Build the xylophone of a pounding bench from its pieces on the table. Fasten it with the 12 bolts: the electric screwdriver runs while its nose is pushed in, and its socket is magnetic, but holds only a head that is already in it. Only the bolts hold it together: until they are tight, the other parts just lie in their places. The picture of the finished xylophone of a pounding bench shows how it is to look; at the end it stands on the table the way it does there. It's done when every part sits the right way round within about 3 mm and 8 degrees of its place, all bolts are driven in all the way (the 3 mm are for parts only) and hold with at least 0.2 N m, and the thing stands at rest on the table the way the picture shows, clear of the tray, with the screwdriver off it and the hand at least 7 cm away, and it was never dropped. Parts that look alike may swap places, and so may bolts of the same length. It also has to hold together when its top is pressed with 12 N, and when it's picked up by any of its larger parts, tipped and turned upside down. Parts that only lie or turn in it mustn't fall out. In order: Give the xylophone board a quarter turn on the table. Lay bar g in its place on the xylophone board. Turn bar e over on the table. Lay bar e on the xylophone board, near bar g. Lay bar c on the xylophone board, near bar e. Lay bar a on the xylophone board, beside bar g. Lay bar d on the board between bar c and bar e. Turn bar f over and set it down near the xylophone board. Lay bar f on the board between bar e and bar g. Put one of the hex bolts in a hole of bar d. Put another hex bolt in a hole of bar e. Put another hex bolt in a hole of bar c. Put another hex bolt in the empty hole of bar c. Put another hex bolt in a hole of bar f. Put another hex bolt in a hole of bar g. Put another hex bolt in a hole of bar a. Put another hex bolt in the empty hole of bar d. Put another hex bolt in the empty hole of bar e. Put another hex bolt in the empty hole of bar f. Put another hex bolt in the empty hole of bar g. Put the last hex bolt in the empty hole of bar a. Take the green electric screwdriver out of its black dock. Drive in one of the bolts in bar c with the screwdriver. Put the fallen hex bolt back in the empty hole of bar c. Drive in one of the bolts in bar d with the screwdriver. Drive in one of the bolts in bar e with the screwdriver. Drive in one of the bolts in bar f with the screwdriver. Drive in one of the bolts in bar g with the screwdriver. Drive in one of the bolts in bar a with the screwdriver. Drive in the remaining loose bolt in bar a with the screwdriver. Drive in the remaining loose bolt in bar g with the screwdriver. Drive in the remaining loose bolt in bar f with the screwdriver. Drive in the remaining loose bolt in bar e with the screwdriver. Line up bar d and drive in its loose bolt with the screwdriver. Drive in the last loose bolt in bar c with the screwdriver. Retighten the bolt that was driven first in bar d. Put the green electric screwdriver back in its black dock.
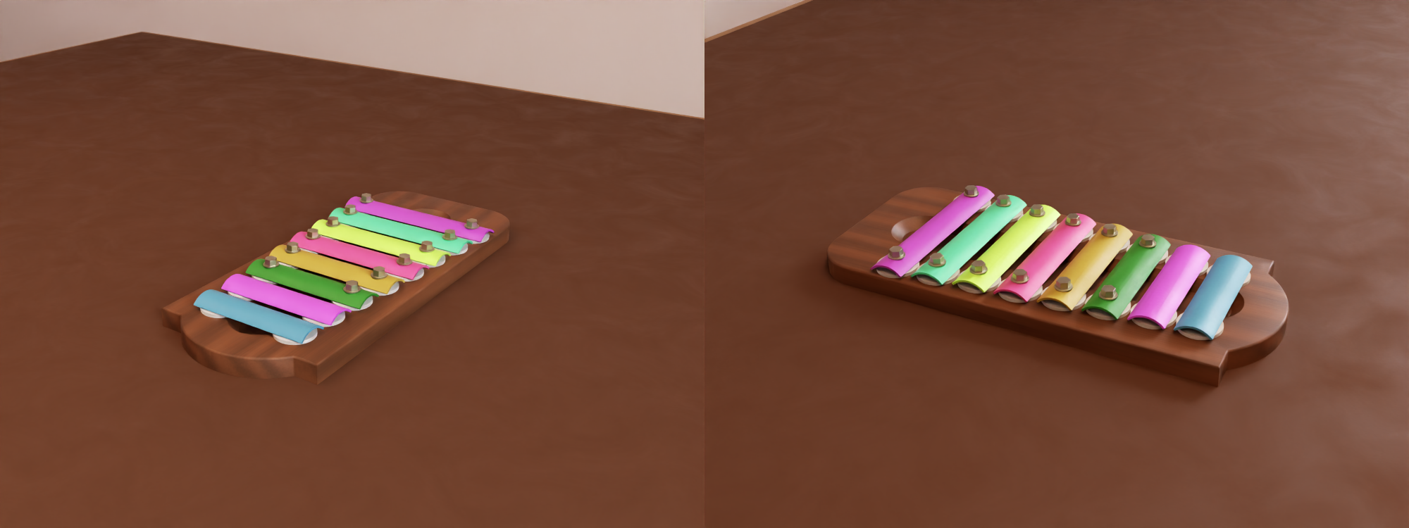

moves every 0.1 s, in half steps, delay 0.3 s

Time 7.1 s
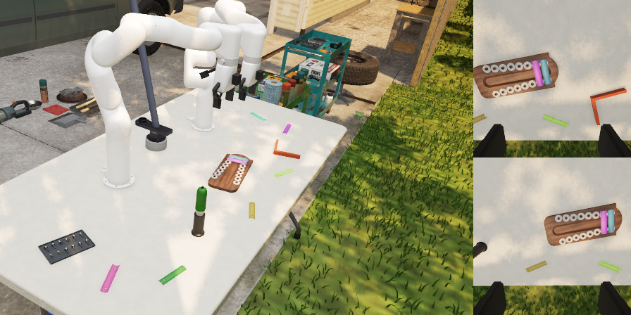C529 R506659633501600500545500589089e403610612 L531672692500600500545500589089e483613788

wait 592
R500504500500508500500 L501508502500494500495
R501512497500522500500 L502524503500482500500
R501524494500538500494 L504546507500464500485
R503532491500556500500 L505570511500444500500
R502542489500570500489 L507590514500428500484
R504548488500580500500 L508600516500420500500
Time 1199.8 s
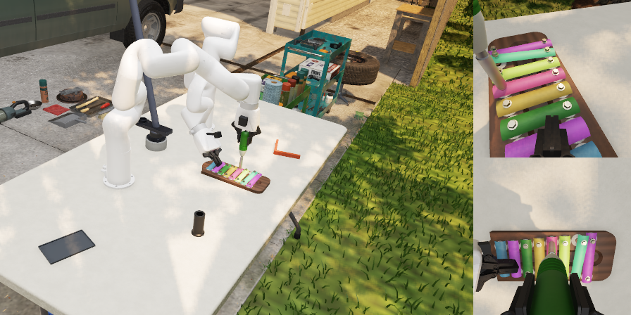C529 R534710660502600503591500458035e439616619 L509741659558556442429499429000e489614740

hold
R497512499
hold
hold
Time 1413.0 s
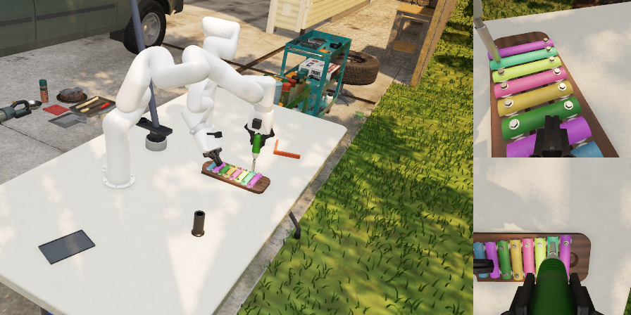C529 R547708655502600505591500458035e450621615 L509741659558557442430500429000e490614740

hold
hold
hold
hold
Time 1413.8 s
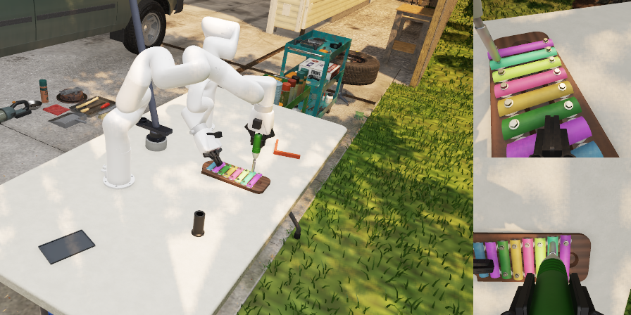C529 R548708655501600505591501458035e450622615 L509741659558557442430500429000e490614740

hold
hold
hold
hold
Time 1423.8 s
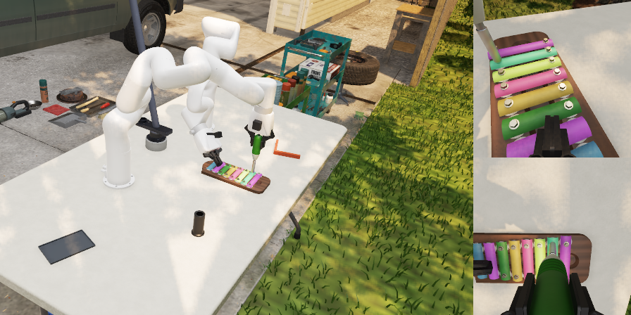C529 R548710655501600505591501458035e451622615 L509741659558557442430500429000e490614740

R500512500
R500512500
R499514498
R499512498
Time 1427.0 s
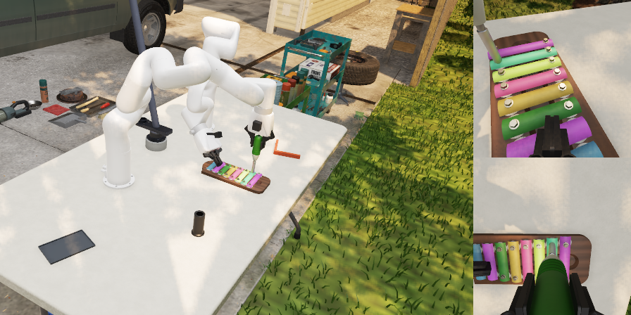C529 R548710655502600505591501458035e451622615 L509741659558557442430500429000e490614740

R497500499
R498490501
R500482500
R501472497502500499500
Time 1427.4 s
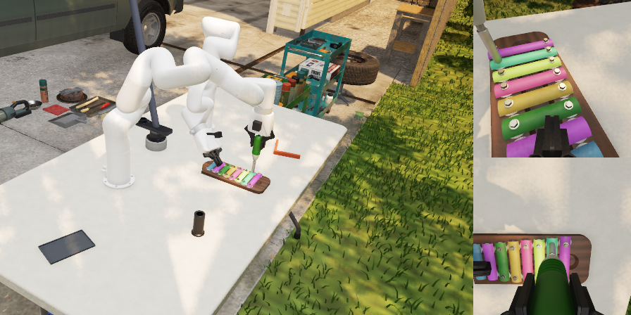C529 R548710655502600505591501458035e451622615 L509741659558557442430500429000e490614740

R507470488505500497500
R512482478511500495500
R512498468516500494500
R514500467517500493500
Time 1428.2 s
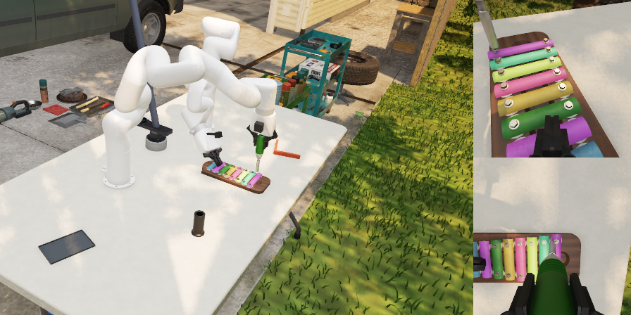C529 R551706648507598516591500458035e447620612 L509741659558557442430500429000e490614740

hold
hold
hold
hold
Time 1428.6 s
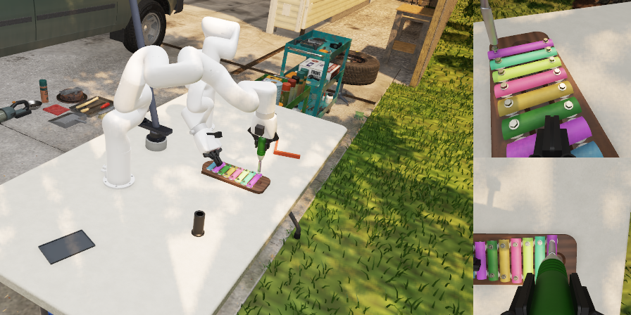C529 R552706646509597520591500459035e446620610 L509741659558557442430500429000e490614740

R500498500
hold
hold
R500500500
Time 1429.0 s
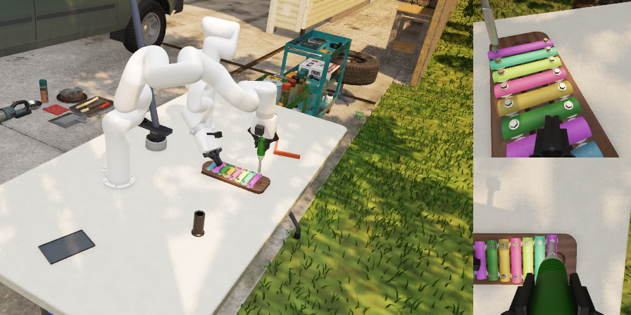C529 R552706646509598520591500458035e446620610 L509741659558557442430500429000e490614740

R500504500
R500506500502500499500
R500506500
R502502499
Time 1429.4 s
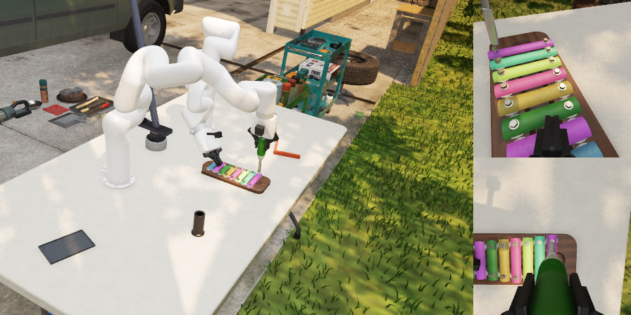C529 R552706646509597520591500458035e446620610 L509741659558557442430500429000e490614740

R500502500
hold
R499500503498500501500
hold
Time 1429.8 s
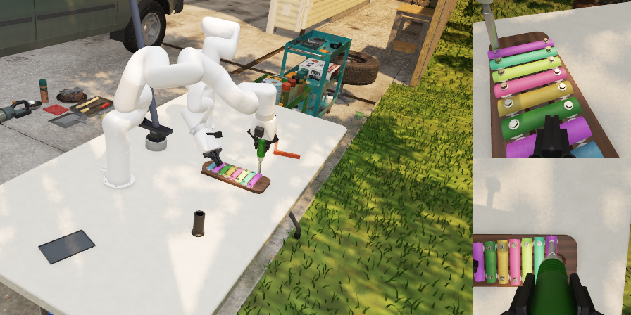C529 R552708646510597521591500458035e446620610 L509741659558557442430500429000e490614740

R501500504498500501500
R501500502
R501500504498500501500
R502500503
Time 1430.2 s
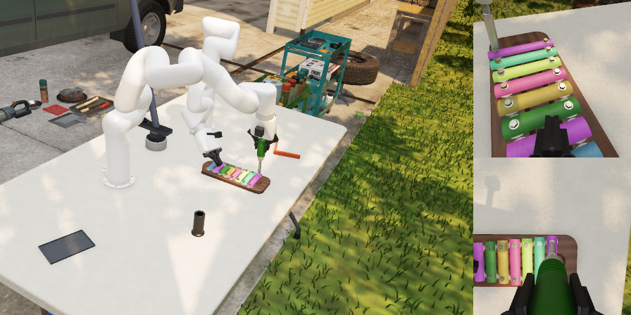C529 R552708646509598520591500458035e446620610 L509741659558557442430500429000e490614740

R501500504498500501500
R502500503498500501500
R501500504498500501500
R502500503498500501500
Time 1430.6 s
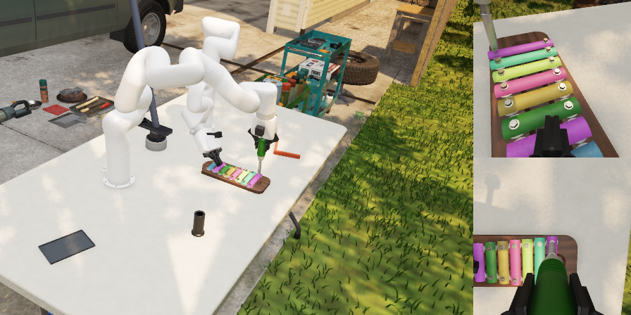C529 R552708647509598519591500458035e447620611 L509741659558557442430500429000e490614740

R501500502
R502500503498500501500
R502500503
R502500503497500499500
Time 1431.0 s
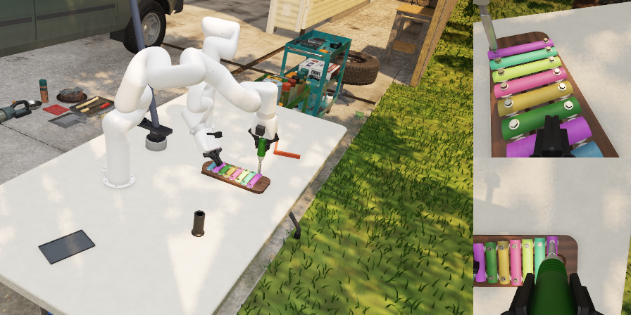C529 R552708648508598518591500458035e448621611 L509741659558557442430500429000e490614740

R502500503497500499500
R502500503
R501500502498500501500
R501500502
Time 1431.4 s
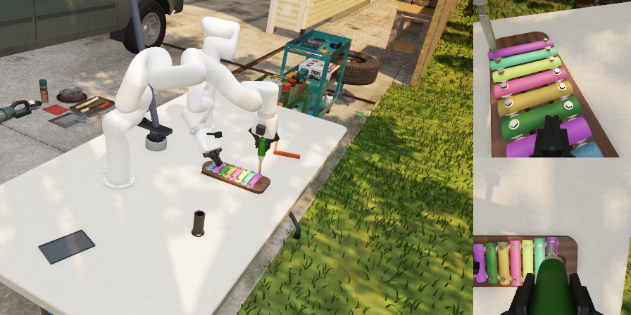C529 R553708648507598517591500458035e449621611 L509741659558557442430500429000e490614740

R502500503497500499500
R501500504
R501500504497500499500
R502500503498500501500
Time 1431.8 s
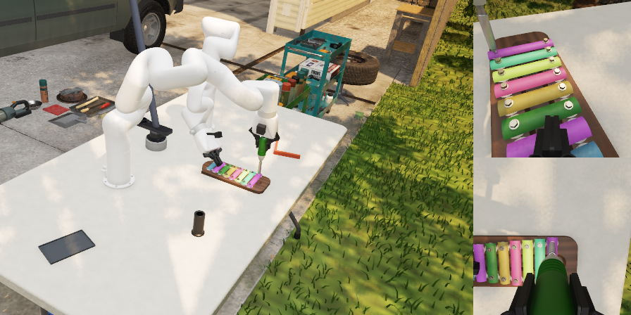C529 R553708649507598516591500458035e449621611 L509741659558557442430500429000e490614740

R502500503498500501500
R502500503
R501500504
R502500506498500501500
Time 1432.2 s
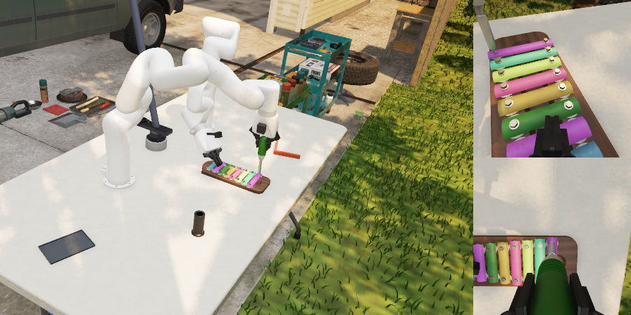C529 R553708650506599514591500458035e450622612 L509741659558557442430500429000e490614740

hold
R502500503500500500500
R502498503
R502498503500500500500
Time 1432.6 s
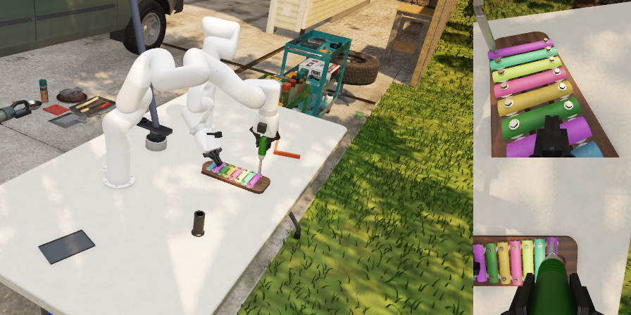C529 R553708650505599512591500458035e451622612 L509741659558557442430500429000e490614740

R501498504
hold
hold
R501498502
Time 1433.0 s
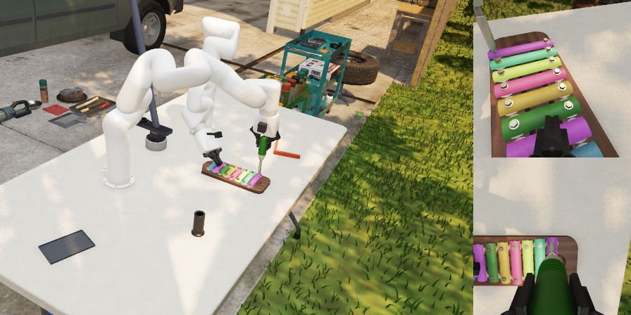C529 R554708651505599511591500458035e451623613 L509741659558557442430500429000e490614740

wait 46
R501498502
R502500503500500500500
R503502508497500502500
R504504509494500502500
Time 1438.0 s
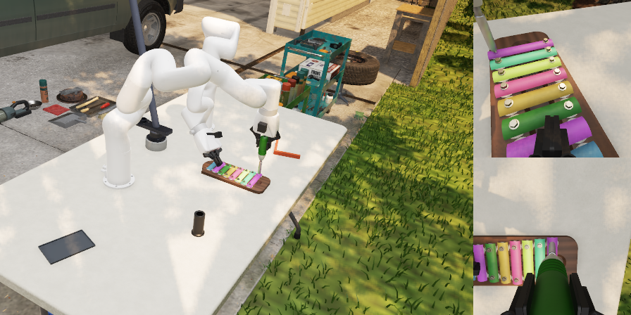C529 R554708651505599511591500458035e452623613 L509741659558557442430500429000e490614740

R504506509494500502500
R504508507495500503500
R504508507497500502500
hold
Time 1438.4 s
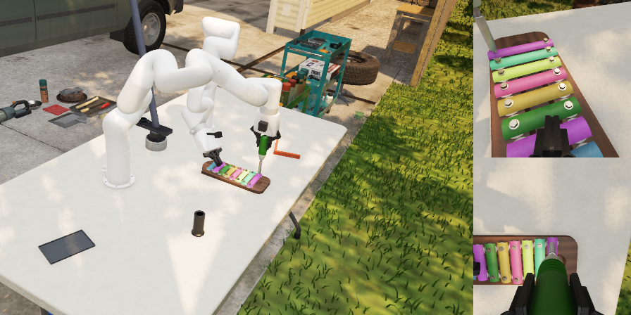C529 R554708652504600507591499458035e453624614 L509741659558557442430500429000e490614740

hold
hold
hold
hold
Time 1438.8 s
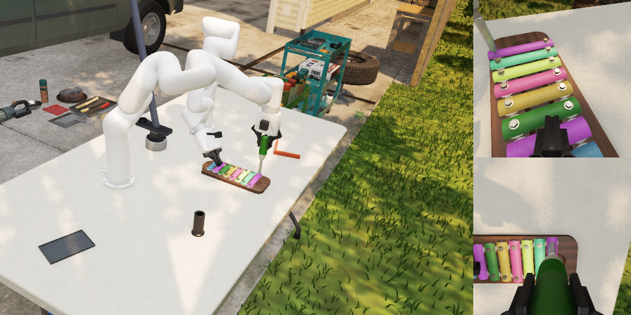C529 R555708653502600503591500458035e456626616 L509741659558557442430500429000e490614740

hold
R500504500
R498502497
R497500495503500498500
R498502497503500498500
R501504497
R500508500
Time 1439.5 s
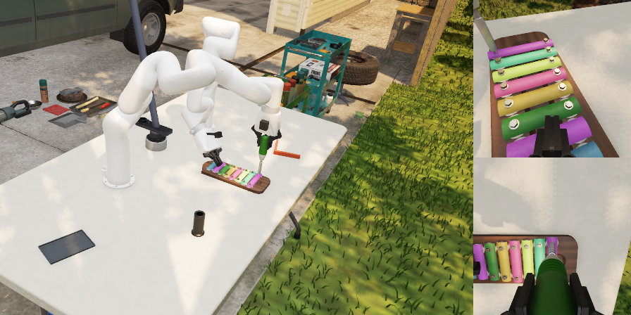C529 R555708653502600504591500458035e455625616 L509741659558557442430500429000e490614740

R499510498
R499512498
hold
hold
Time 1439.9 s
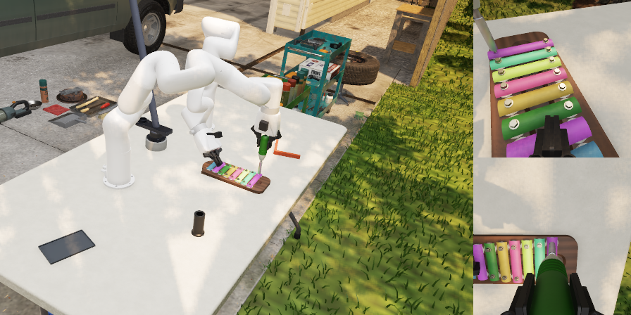C529 R554709653502600505591500458035e455625615 L509741659558557442430500429000e490614740

R499510498
hold
R499512498
hold
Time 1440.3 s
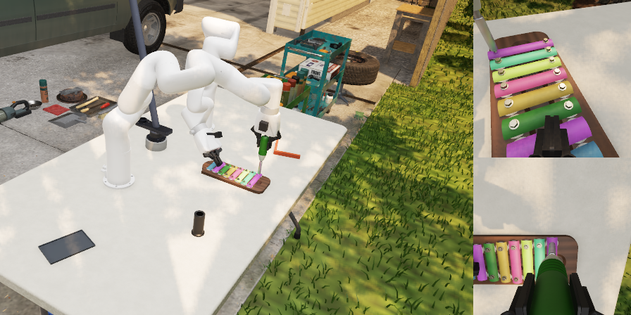C529 R554709653503600505591500458035e455625615 L509741659558557442430500429000e490614740

R499512498
hold
R499512498
hold
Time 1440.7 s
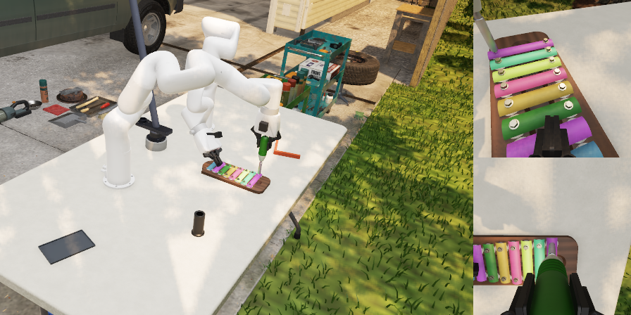C529 R555709653503600505591500458035e455625615 L509741659558557442430500429000e490614740

R499512498
R499512498
hold
R499512498
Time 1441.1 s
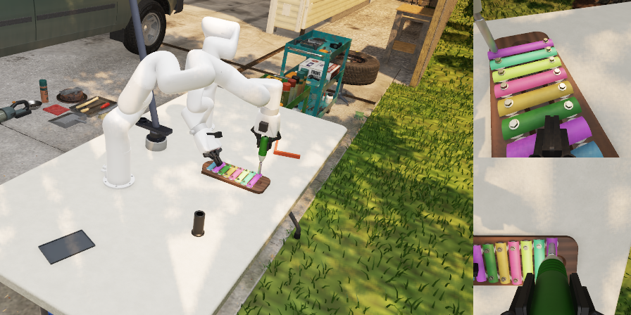C529 R555710653503600505591500458035e455625615 L509741659558557442430500429000e490614740

R499512498
R499514498
hold
hold
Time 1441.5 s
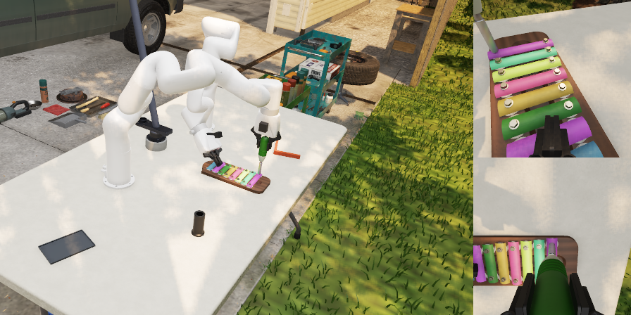C529 R555710653503600505591500458035e455625615 L509741659558557442430500429000e490614740

R499514498
hold
hold
hold
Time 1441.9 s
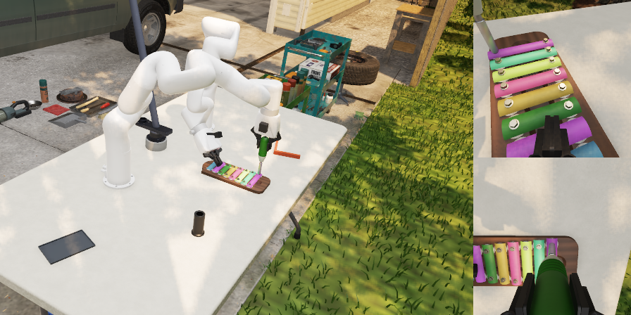C529 R555710653503600505591500458035e455625615 L509741659558557442430500429000e490614740

hold
hold
hold
hold
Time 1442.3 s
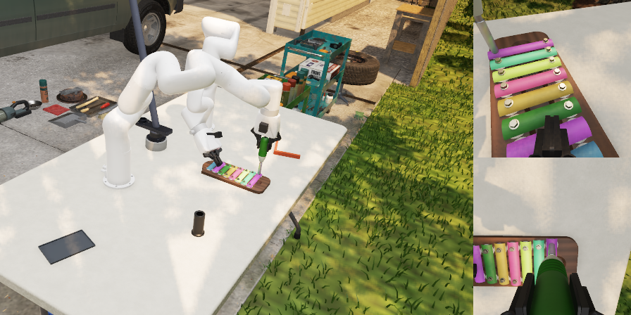C529 R555711653503600505591500459035e455625615 L509741659558557442430500429000e490614740

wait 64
R499502498
R499492498502500499500
R498482497
R495476496500500500500
R487474487495500503500
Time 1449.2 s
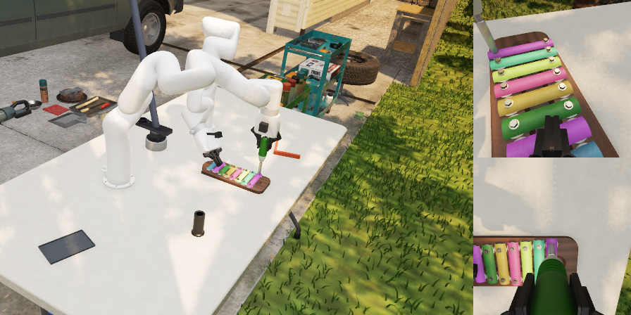C529 R555710653503600505591500458035e455625615 L509741659558557442430500429000e490614740

R476484475492500506500
R462496461489500505500
R456498455487500506500
R457496457487500506500
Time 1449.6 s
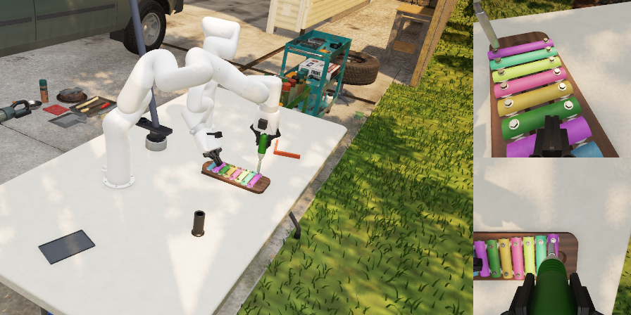C529 R552706651502600504591499458035e453624615 L509741659558557442430500429000e490614740

R459500460487500506500
R470504469491502504500
R483506485495500503500
hold
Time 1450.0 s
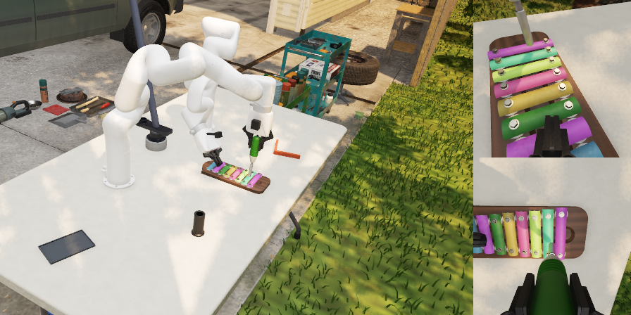C529 R544706642498600495591500459035e447619615 L509741659558557442430500429000e490614740

R499502498498500501500
hold
hold
hold
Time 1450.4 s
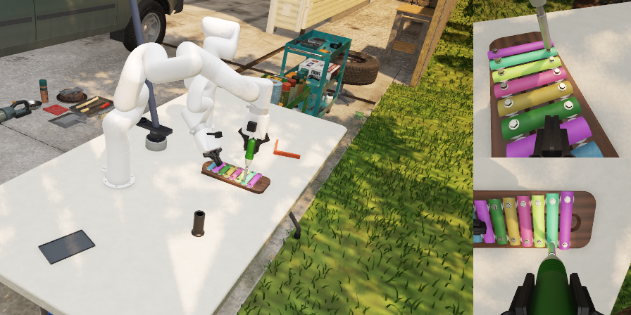C529 R540708639496600492591500458035e444618615 L509741659558557442430500429000e490614740

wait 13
R501502502
R501504502502500499500
R498506501
R499504498
hold
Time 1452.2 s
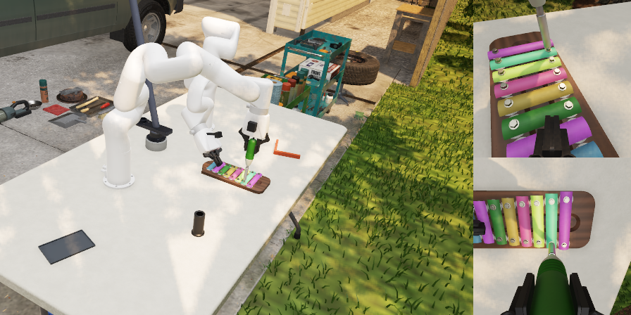C529 R541708639496600491591500458035e444618615 L509741659558557442430500429000e490614740

R500502500
R499502498
R498502497
hold
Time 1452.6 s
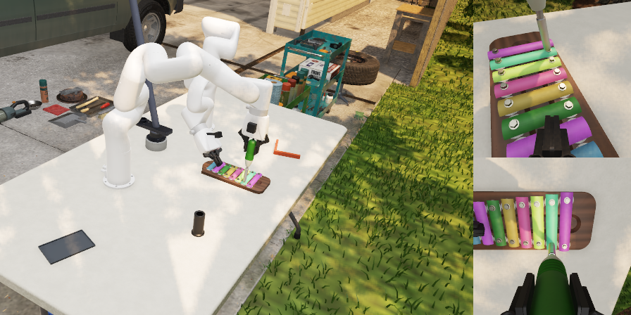C529 R540709639497600492591500458035e444618615 L509741659558557442430500429000e490614740

R498502497
R498502497
R497504492502500499500
R495506489505500497500
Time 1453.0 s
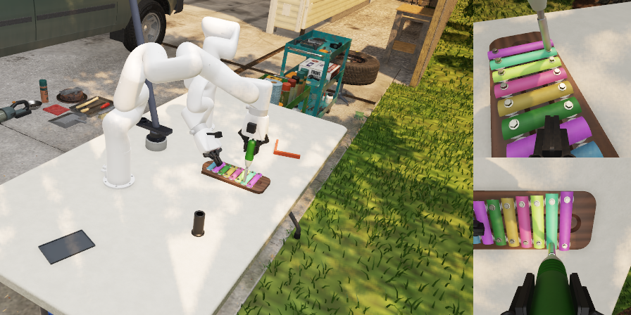C529 R540709639497600492591500458035e444618615 L509741659558557442430500429000e490614740

R494506487508500497500
R494506487508500497500
R494508487508500494500
R493510486508500494500
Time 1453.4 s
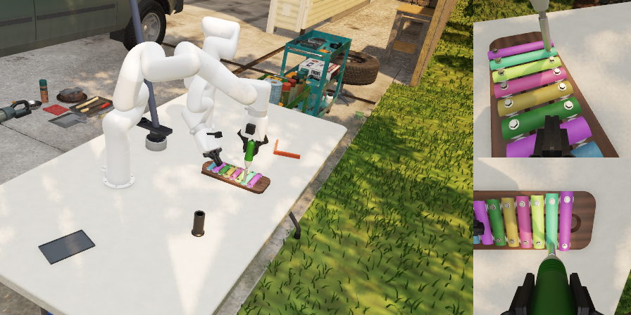C529 R540709638499600496591499458035e442617615 L509741659558557442430500429000e490614740

R494510487508500494500
R497502492503500498500
hold
hold
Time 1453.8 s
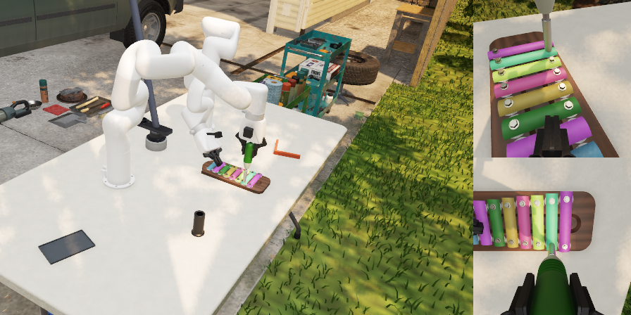C529 R538710635502600503591499458035e438616614 L509741659558557442430500429000e490614740

hold
hold
hold
R498502497502500499500
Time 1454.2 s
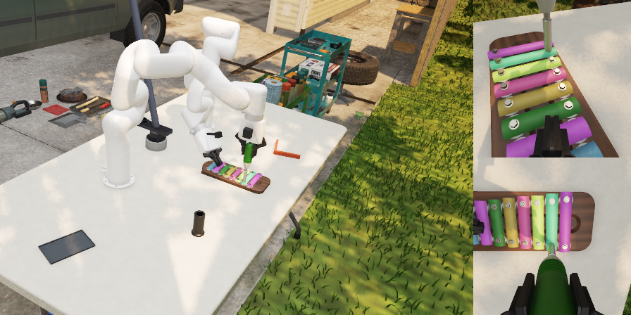C529 R538710635502600504591499458035e437615614 L509741659558557442430500429000e490614740

R498498497503500498500
hold
R500502500500500500500
R500502500
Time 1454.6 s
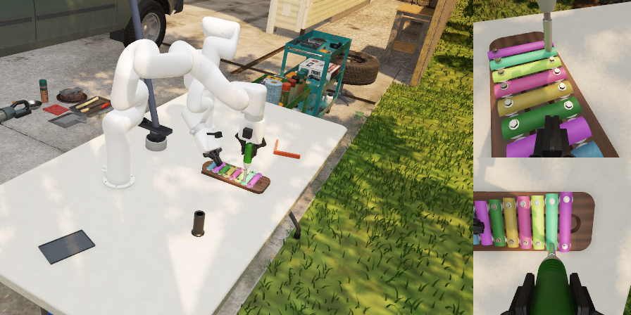C529 R538710634503600505591500458035e437615614 L509741659558557442430500429000e490614740

hold
R500504500
hold
R500506500
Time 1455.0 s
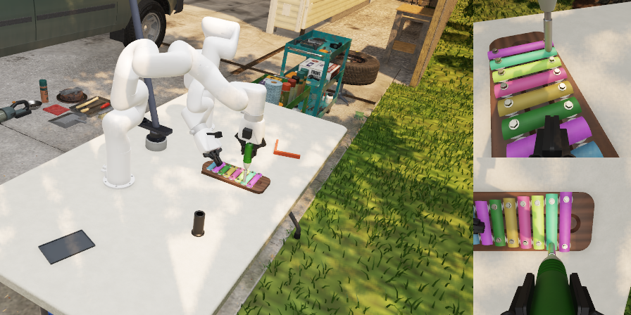C529 R538710634503600506591500458035e436615614 L509741659558557442430500429000e490614740

hold
R500506500
R498506501
R498508501
